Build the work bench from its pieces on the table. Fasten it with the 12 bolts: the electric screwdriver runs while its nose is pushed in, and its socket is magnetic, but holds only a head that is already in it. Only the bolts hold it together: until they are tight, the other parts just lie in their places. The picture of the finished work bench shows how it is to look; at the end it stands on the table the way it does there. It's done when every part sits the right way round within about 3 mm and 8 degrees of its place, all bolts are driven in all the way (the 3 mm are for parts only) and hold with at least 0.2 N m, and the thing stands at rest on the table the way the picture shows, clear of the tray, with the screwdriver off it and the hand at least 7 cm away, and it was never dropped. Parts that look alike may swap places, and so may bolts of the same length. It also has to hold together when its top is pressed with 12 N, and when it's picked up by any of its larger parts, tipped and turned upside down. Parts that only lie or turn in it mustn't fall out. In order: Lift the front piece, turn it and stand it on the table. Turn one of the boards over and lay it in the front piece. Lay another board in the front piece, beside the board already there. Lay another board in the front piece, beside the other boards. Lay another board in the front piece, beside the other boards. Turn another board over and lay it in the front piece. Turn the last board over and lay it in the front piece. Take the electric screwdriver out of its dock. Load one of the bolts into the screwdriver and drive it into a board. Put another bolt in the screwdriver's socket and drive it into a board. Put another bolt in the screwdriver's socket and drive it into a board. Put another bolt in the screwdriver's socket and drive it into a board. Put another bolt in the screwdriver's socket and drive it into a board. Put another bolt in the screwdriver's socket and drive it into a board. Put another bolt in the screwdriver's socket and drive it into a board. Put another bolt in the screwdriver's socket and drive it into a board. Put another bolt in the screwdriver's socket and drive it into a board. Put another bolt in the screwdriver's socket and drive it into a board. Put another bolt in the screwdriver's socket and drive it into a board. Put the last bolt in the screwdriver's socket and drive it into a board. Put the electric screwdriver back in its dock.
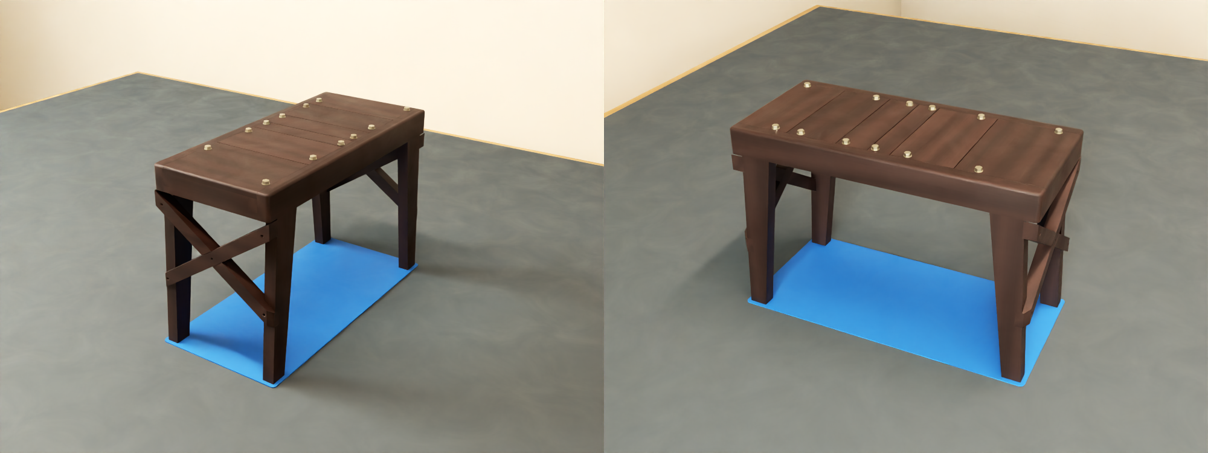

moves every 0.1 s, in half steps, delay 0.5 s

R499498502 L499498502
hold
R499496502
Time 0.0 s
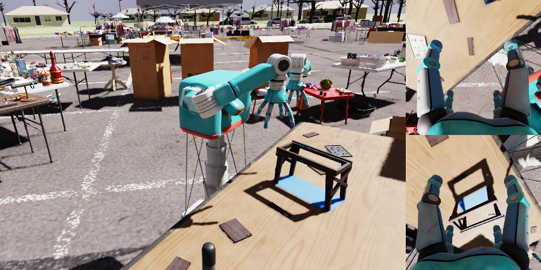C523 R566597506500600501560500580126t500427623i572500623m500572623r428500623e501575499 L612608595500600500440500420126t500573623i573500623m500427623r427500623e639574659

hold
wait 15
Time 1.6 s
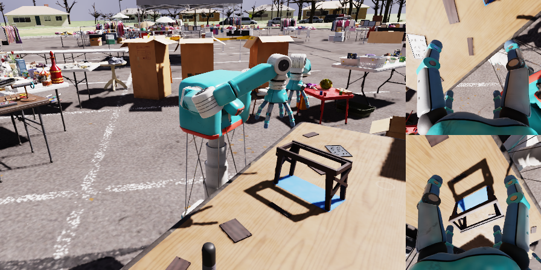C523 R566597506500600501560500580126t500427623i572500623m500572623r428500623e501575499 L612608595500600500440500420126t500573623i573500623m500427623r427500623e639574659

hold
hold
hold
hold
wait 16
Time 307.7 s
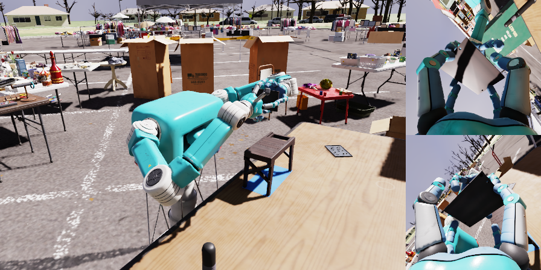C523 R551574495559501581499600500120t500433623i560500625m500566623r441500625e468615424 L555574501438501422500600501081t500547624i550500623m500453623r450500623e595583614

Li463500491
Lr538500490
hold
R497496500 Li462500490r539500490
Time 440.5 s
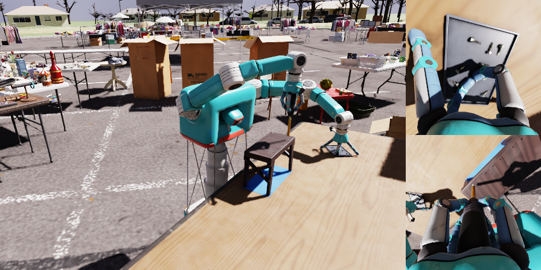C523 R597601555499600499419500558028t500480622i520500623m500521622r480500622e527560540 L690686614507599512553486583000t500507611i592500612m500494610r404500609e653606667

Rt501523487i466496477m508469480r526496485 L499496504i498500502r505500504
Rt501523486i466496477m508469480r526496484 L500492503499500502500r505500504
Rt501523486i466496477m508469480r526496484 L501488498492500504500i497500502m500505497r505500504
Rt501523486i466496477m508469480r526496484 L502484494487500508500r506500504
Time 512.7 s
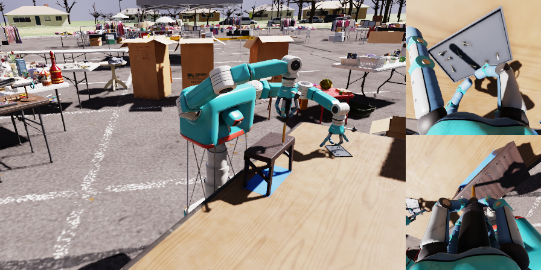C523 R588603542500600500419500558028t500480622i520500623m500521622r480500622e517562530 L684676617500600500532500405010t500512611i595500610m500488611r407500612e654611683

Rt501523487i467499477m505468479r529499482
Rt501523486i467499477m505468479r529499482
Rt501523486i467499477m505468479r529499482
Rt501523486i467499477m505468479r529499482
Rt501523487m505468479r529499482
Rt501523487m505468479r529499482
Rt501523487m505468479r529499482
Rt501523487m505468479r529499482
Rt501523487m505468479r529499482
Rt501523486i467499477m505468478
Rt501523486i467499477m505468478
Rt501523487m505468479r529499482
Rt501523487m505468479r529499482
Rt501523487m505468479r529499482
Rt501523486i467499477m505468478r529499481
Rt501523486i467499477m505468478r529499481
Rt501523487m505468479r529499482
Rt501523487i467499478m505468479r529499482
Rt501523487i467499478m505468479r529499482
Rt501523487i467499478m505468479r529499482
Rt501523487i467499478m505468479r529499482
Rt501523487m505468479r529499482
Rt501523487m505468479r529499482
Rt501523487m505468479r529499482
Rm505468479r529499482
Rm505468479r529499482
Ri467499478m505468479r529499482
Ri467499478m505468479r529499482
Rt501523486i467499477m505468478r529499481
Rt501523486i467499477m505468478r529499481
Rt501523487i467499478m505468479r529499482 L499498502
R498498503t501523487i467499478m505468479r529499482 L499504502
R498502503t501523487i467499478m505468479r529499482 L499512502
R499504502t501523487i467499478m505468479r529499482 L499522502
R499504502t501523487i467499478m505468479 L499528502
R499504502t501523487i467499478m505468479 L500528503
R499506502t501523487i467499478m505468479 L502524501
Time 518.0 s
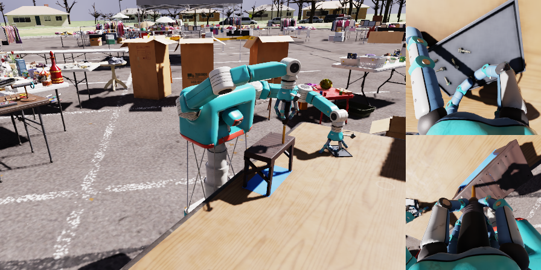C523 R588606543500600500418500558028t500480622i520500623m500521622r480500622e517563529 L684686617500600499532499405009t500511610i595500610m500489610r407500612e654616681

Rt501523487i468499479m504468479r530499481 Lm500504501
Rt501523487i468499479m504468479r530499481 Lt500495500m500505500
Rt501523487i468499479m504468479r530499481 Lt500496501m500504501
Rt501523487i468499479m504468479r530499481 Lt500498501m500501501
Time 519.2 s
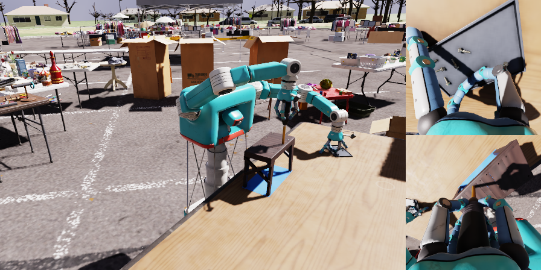C523 R588606543500600500418500558028t500480622i520500623m500521622r480500622e517563529 L684686617500600499532499405000t500506609i594500611m500494609r408500613e654616681

Rt501523487m504468479r530499481 L500476500t500496498m500506496r502500502
Rt501523487m504468479r530499481 L498480499i495500503m500507496r505500504
Rt501523487m504468479r530499481 L497484500t500495497i496500502m500507495
Rt501523487m504468479 Li497500502m500509494r503500502
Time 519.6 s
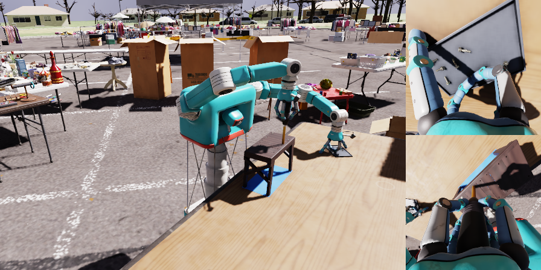C523 R588606543500600500418500558028t500480622i520500623m500521622r480500622e517563529 L684686617500600500532500405000t500505610i591500613m500494610r410500614e654615682

Rt501523487m504468479 L500494500t500494496i495500503m500510493
Rt501523487m504468479 Li494500503
Rt501523486m504468479 L500496500i496500502r499500499
Rt501523486m504468479 Lt500496497i497500501m500507495
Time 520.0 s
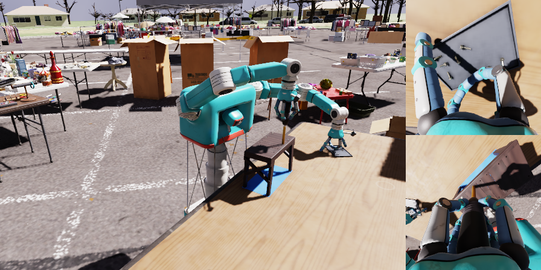C523 R588606543500600500418500558028t500480622i520500623m500521622r480500622e517563529 L684682617500600500532500405000t500505610i584500617m500494610r413500616e654613682

Rt501523487m504468479 Lt500497498i501500499m500505496r495500497
Rt501523487m504468479 Li503500499r494500496
Rt501523487m504468479
Rt501523487m504468479
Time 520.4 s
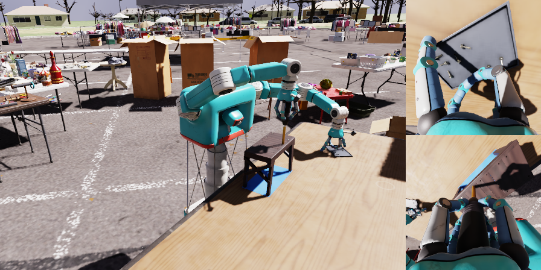C523 R588606543500600500418500558028t500480622i520500623m500521622r480500622e517563529 L684682617500600500532500405000t500505610i579500620m500495611r417500619e654613682

Rt501523487m504468479
R497504500500502500500t501523487m504468479 Lt500498499i501500499m500504497
Rt501523487m504468479
Rt501523487m504468479
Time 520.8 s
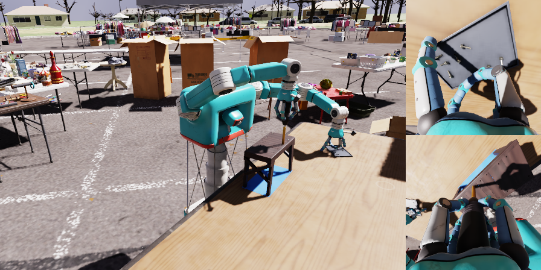C523 R588606543500600500418500558028t500480622i520500623m500521622r480500622e517563529 L684682617500600500532500405000t500505610i582500619m500495611r415500617e654613682

Rt501523487m504468479
Rt501523487m504468479 Lr497500498
Rt501523487m504468479 Lt500499499m500503497
Rt501523487m504468479
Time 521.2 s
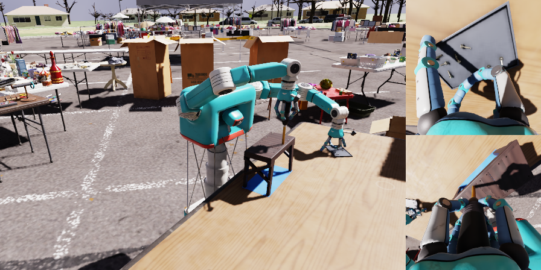C523 R588606543500600500419500558028t500480622i520500623m500521622r480500622e517563529 L684682617500600500532500405000t500504610i582500619m500495610r414500617e654613682

Rt501523487m504468479 Li501500499
Rt501523487m504468479 Lm500503498
Rt501523487m504468479
Rt501523487m504468479
Rt501523487m504468479
Rt501523487m504468479
Rt501523487m504468479 Lr499500499
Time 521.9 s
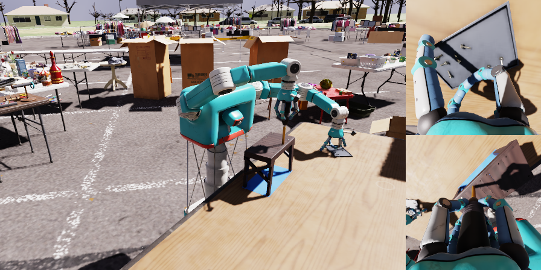C523 R588606543500600500419501558028t500480622i520500623m500521622r480500622e517563529 L684682617500600500532500405000t500504610i583500618m500495610r411500615e654613682

Rt501523487m504468479 Lm500503498
Rt501523487m504468479
Rt501523487m504468479
Rt501523487m504468479
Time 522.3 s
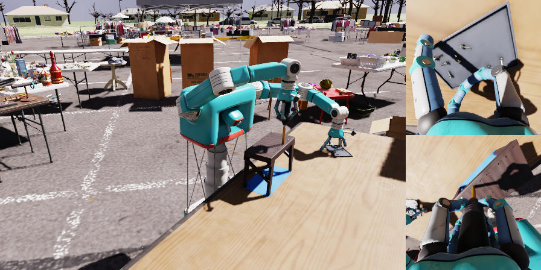C523 R588606543500600500419501558028t500480622i520500623m500521622r480500622e517563529 L684682617500600500532500405000t500504610i584500617m500495610r411500615e654613682

Rt501523487m504468479
Rt501523487m504468479
Rt501523487m504468479
Rt501523487m504468479
Rt501523487m504468479
Rt501523487m504468479
Rt501523487m504468479 Li501500500
Rt501523487m504468479
Rt501523487m504468479
Rt501523486m504468478
Rt501523486m504468478r530500480
Rt501523487m504468479
Rt501523486m504468479
Rt501523486m504468479
Rt501523486m504468479
Rt501523487m504468479
Rt501523487m504468479
Rt501523487m504468479 Lt500499500
Rt501523487m504468479
Rt501523486m504468479
Rt501523486m504468479 L499494502m500504497
Rm504468479 L499488502
Rm504468479 L496478499500498500500
Rt501523487m504468479 L488470496500496500500
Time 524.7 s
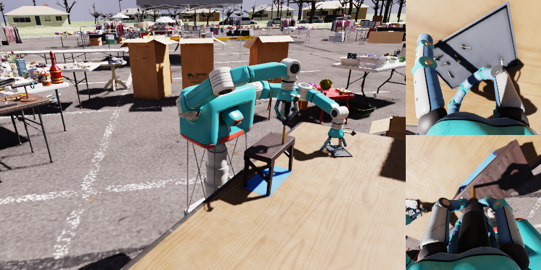C523 R588606543500600500419500558028t500480622i520500623m500521622r480500622e517563529 L684682617500600500532500405000t500504610i585500617m500495610r413500616e654613682

Rt501523487m504468479 L476460492499494502500e501476506
Rt501523487m504468479e500498503 L465450490499494502500
Rm504468479 L453444486498492503500
Rt501523487m504468479 L443442483495488506500
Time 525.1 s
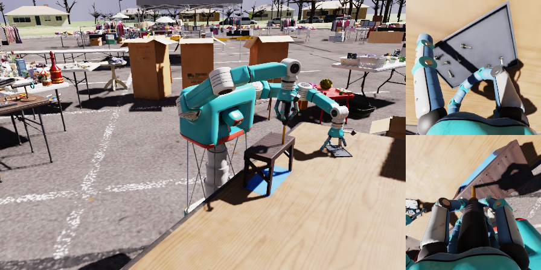C523 R588606543500600500419500558028t500480622i520500623m500521622r480500622e517563529 L684681617500600500533500405000t500504610i585500617m500495610r413500616e654612682

Rm504468479 L438444480493486510500
R500502500m504468479 L436444479491486513500
R500498500m504468479 L436442479488486516500
R499492502m504468479 L436440479486486519500
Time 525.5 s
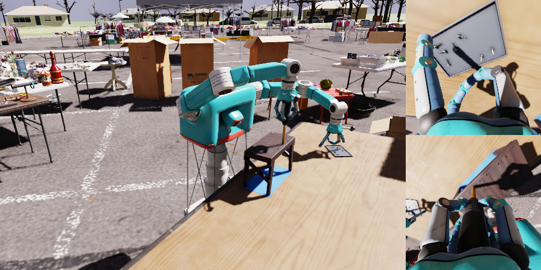C523 R588606543500600500419500558028t500480622i520500623m500521622r480500622e517562530 L678672615499600499537499407000t500504610i585500617m500496610r412500616e654607684

R499488502m504468479 L436442479484486523500t500499499
R499482502t501523486m504468479 L435442480481486526500
R499474504501500498500t501524486m504468479 L435442480478488531500m500503498
R499468509502500497500t501524486m504468479 L437444481475488534500
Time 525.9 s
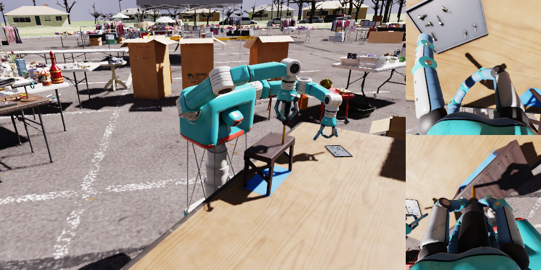C523 R588606543500600500419500558028t500480622i520500623m500521622r480500622e517562530 L665660610492599492546497411000t500504610i585500617m500496610r412500616e654603686

R503468520509500491500m504468479 L440448481473488537500
R508464530515500483500t501523487m504468479 L440450481469488542500
R514460545524500473500t501523487m504468479 L441450482468490544500
R521454560532500466500m504468479 L445452484470492545500
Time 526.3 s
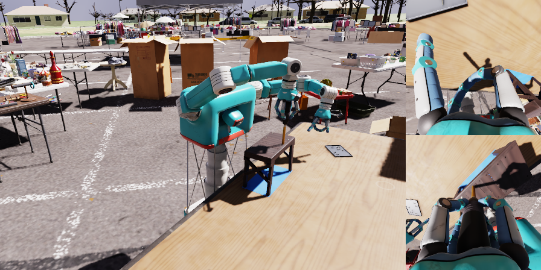C523 R588604542500600500419500558028t500479622i520500623m500521622r480500622e517561531 L650648605476595478556494417000t500504610i585500617m500496610r412500615e653601690

R524452572538500461500t501524486m504468479 L455458487473494540500
R527452579539500459500t501524486m504468479 L463466490478494534500
R527464574534500463500m504468479 L473474493482496524500e497510515
R529478568528500468500m504468479 L482484497488498516500
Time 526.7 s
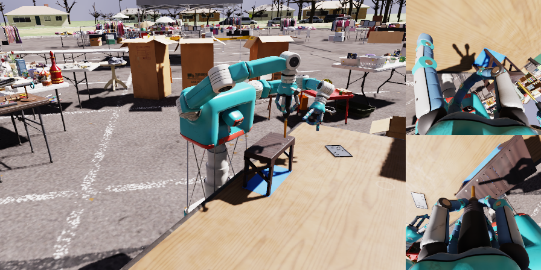C523 R589597548509599508419502558028t500479622i520500623m500521622r480500622e514560529 L637636600454577456565495424000t500504610i585500617m500496610r412500615e652603696

R532498558521502478500m504468479 L491490499494498508500
R532514548514500488500m504468479
R529524536m504468479
R524524528501500498500t501523486m504468479r530500481
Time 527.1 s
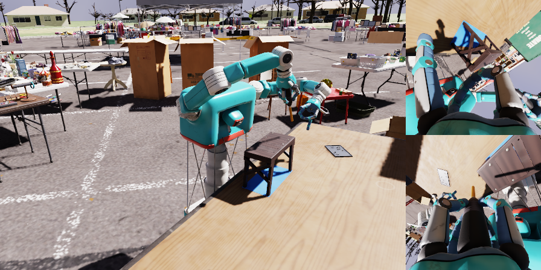C523 R596588564535587535420509560028t500480622i520500623m500521622r480500622e510563525 L627628596439553441569500428000t500504610i585500617m500496610r412500615e651607700

R519518519t501523486m504468479
R509510511t501523486m504468479
R502502507t501523486m504468479
Rm504468479
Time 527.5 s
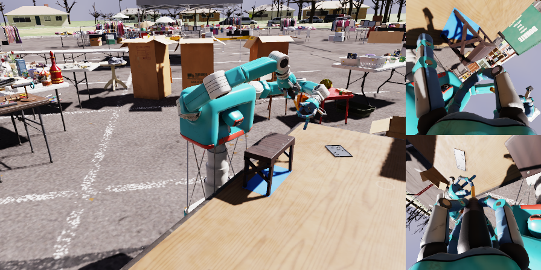C523 R603589576546576546422511561028t500480622i520500623m500521622r480500622e514566525 L626626596437547438570500429000t500504610i585500617m500496610r412500615e651607701

Rt501523487m504468479
Rt501523487m504468479
Rm504468479
Rt501523486m504468479
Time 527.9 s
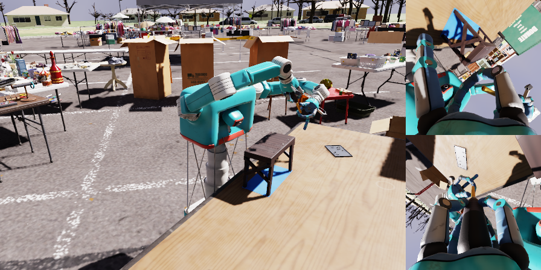C523 R607594579547576546422511562028t500480622i520500623m500521622r480500622e517567526 L626626596437547438570500429000t500504610i585500617m500496610r412500615e651607701

Rt501523486m504468479
Rt501523486m504468479
Rt501523487m504468479
Rt501523487m504468479
Rm504468479
Rm504468479
Rt501523486m504468479
Rm504468479 Lt500498499
R499496502m504468479
R503502502505506504500t501523487m504468479
R506510502509514509500t501523487m504468479
R509514501510518510500t501523487m504468479
R510514503510516510500m504468479
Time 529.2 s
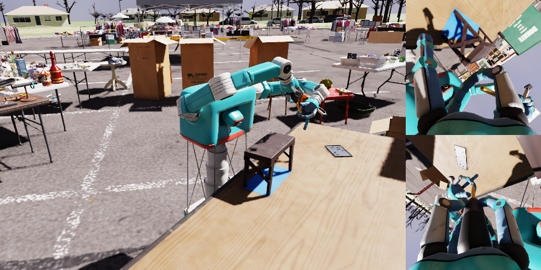C523 R607594579547576546422511562028t500480622i520500623m500521622r480500622e517567526 L626626596437547438570500429000t500504610i585500617m500496610r412500615e651607701

R508510503507510507500t501523486m504468479
R505504504t501523486m504468479
R502500504500502500500t501523486m504468479
R499500504t501523486m504468479
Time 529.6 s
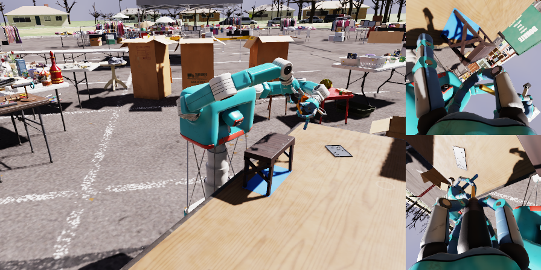C523 R608596579547576546426505567028t500480622i520500623m500521622r480500622e518568526 L626626596437547438570500429000t500504610i585500617m500496610r412500615e651607701

R499498504t501523486m504468479
Rt501523486m504468479
R500496503t501523486m504468479 L499494502
Rt501523486m504468479
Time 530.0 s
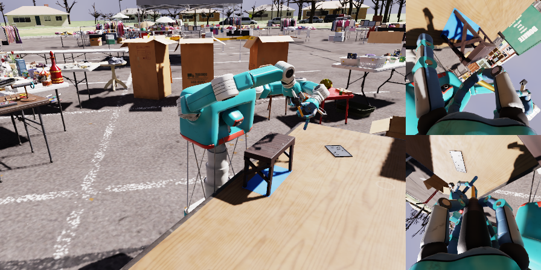C523 R610599580546576546430499572028t500480622i520500623m500521622r480500622e519569527 L626627596437547438570500429000t500504610i585500617m500496610r412500615e651607701

Rt501523486m504468479
R499494504t501523486m504468479
Rt501523486m504468479
R499494504m504468479
R499494504m504468479
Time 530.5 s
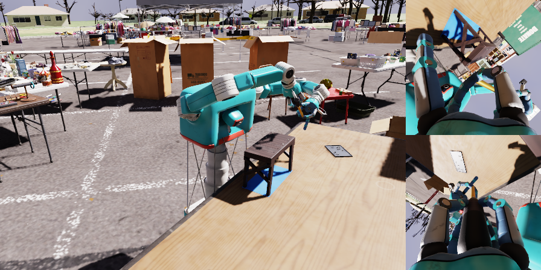C523 R610599580547576546431499572028t500480622i520500623m500521622r480500622e520569527 L626626596437547438570500429000t500504610i585500617m500496610r412500615e651607701

Rm504468479
Rm504468479
R499498502t501523487m504468479
Rt501523487m504468479
R499500502m504468479
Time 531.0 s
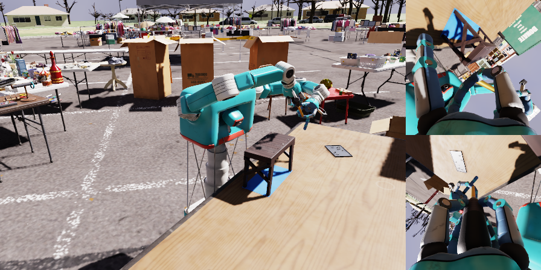C523 R610599580547576545431499572028t500480622i520500623m500521622r480500622e520568528 L626626596437547438570500429000t500504610i585500617m500496610r412500615e651607701

Rm504468479
R499498502m504468479
Rm504468479
Rm504468479
Rm504468479
R499496502503504502500m504468479
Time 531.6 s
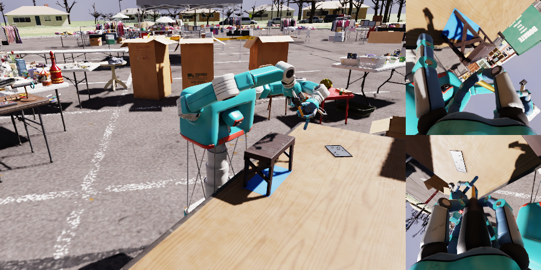C523 R610599580547576545431500572028t500480622i520500623m500521622r480500622e520568527 L626627596437547438570500429000t500504610i585500617m500496610r412500615e651607701

R499496502510514510500m504468479
R500496500517524515500m504468479
R502496501519530519500m504468479
R499496502515526516500m504468479
R500496503509516509500m504468479
R500496503500500500500m504468479
